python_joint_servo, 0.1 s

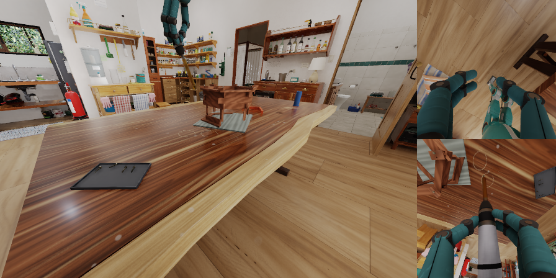R joints 113 75 -68 73 -87 94 89, 620 -362 340, 28 -1 -96, -41 90 -13, 20, tips 0 -19 145, 12 17 146, -12 18 146. L joints 56 105 -20 89 104 -104 133, 419 524 291, 0 0 -100, 55 -83 0, 33, tips 0 26 146, 12 -24 147, -12 -24 146. Torso joints 430. Base. Head -44 25. Camera 169 -64 237, 65 -63 -42, -70 -72 0
right.servo_j([1.970, 1.309, -1.191, 1.271, -1.523, 1.633, 1.554])
right.gripper.move(0.020)
right.move_thumb(0.000, -0.019, 0.145)
right.move_index(0.012, 0.017, 0.146)
right.move_middle(-0.012, 0.018, 0.146)
left.servo_j([0.970, 1.825, -0.356, 1.545, 1.819, -1.812, 2.329])
left.gripper.move(0.033)
left.move_thumb(0.000, 0.026, 0.146)
left.move_index(0.012, -0.024, 0.147)
left.move_middle(-0.012, -0.024, 0.146)
torso.move(0.430)
base.move(0.000, 0.000, 0.000)
head.move(-0.769, 0.435)

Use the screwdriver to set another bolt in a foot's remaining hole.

right.servo_j([1.957, 1.396, -1.160, 1.234, -1.517, 1.605, 1.595])
right.gripper.move(0.005)
right.move_thumb(0.000, 0.005, 0.133)
right.move_index(0.012, -0.001, 0.139)
right.move_middle(-0.012, -0.006, 0.135)
left.servo_j([0.969, 1.826, -0.356, 1.545, 1.819, -1.811, 2.328])
